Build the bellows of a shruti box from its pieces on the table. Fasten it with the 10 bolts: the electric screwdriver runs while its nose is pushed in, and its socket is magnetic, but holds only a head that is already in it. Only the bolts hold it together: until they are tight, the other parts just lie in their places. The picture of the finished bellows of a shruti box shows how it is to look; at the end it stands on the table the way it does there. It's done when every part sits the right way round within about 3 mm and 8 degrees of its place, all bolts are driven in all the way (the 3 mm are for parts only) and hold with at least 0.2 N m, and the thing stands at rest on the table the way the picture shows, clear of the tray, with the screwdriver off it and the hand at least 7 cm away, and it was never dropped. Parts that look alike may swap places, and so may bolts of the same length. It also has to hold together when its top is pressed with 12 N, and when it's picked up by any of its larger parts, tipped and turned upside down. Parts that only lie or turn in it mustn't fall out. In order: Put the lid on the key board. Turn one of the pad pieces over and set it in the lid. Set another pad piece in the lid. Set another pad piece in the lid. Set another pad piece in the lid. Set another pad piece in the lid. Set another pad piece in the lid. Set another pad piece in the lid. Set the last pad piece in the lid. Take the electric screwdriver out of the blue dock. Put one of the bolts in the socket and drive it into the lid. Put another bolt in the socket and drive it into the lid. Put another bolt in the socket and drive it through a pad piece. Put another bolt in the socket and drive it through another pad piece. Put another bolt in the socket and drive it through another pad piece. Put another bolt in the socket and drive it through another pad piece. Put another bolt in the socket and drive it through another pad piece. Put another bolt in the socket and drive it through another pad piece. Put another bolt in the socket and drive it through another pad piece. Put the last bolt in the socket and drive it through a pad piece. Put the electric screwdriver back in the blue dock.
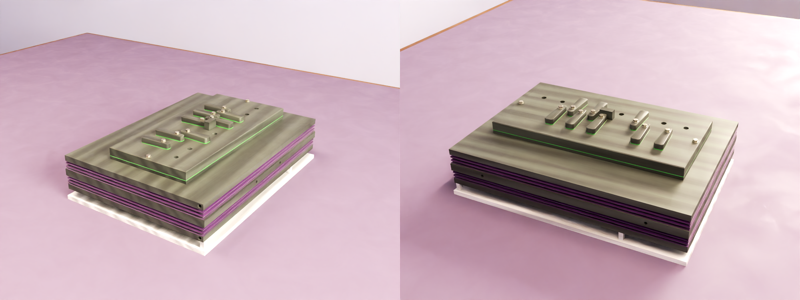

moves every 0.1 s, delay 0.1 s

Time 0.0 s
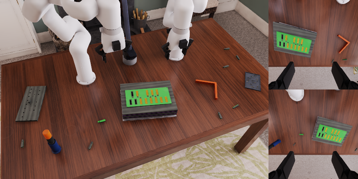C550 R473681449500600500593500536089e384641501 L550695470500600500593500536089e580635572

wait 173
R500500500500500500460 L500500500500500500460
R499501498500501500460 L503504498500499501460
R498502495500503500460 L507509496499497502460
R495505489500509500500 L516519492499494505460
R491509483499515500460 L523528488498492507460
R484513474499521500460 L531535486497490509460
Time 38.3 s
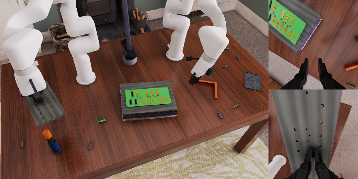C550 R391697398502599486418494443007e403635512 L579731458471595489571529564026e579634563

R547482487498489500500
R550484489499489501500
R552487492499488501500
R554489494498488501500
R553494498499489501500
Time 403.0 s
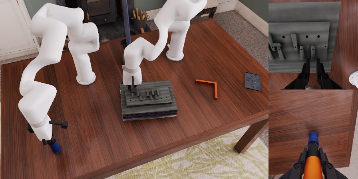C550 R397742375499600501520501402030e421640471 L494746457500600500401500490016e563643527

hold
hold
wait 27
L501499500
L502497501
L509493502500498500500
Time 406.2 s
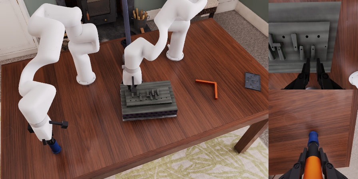C550 R397742375499600500520501402030e418640471 L494746457500600500401500490016e563643527

L516491503500497500494
L529491504500495501500
L539494508501493501500
L547495509501491501504
L551497511501491501500
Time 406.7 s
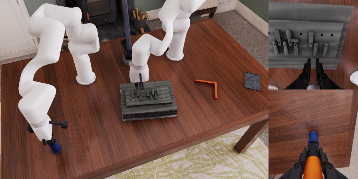C550 R397742375499600501520501402030e418640471 L505742460499600500402499483010e565638537

L551497511501491501500
L550497511501490501500
L551497513501490501500
L552498514501490501500
L554501515501491501500
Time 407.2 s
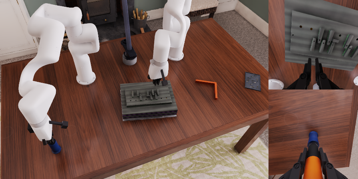C550 R397742375499600501520501402030e418640471 L531740466497600500406497466010e563634557

L553503513501491501500
L555503513502491501500
L557502512502490501500
L555502512501490501500
L552503512501491501500
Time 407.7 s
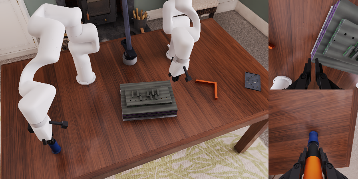C550 R397742375499600501520501402030e418640471 L559741473494600502413496451010e561634568

L552505513501491501500
L551506514501491500500
L550504513501490500500
L549502512502490500500
L550503512502491501500
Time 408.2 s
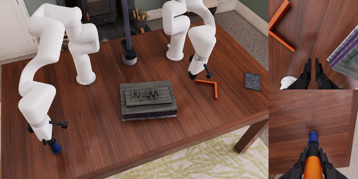C550 R397742375499600501520501402030e418640471 L586744481492600502423495437010e561634569

L551504513501491501500
L553504513501490500500
L552502511501491500500
L552502512502491500500
L552503512502490501500
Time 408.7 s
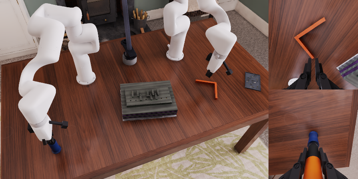C550 R397742375499600501520501402030e418640471 L613745487490599502435495424010e567633563

L550505511502491500500
L550508512502491500500
L550508511501491500500
L553508512501490500500
L552508512501490501500
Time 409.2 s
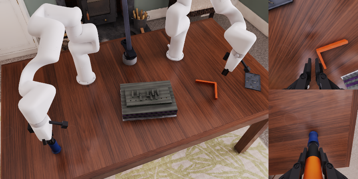C550 R397742375499600501520501402030e418640471 L639748494488599504449497414010e578634554

L551509511502491501500
L553509511502491500500
L549509510502492500500
L544508510501492500500
L536508509501494500500
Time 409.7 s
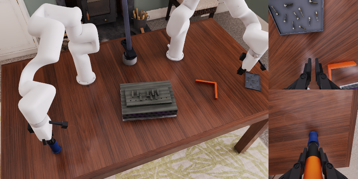C550 R397742375499600501520501402030e418640471 L666753500486599505463499407010e595640544

L522506505501496500500
L510502503
L503500501
hold
L500500499
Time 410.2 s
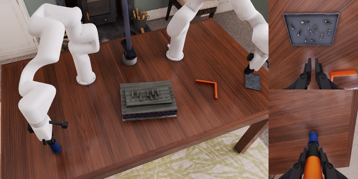C550 R397742375499600501520501402030e418640471 L677755503485599505470500405010e601644541

hold
hold
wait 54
L502503498500501500500
L505507493500503500500
L510515487500507500500e516511493
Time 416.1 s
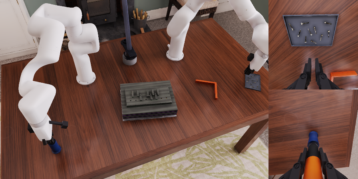C550 R397742375499600501520501402030e418640471 L677755503485599505469500405010e602644541

L515523480500511500500
L516524481500511500500
L512518484499509500500
L508509492
L504503498
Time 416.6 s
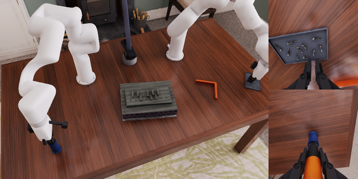C550 R397742375499600501520501402030e418640471 L684765494486599507454500411010e611652536

L501501499500501500500
L500500500
hold
hold
hold
hold
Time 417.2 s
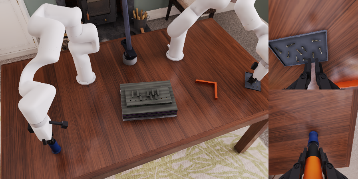C550 R397742375499600501520501402030e418640471 L684766494486599507453500412010e612653535

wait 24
L500501500500498500500
L500502500500495500500
L500504500500495500500
L500505500
L500506500
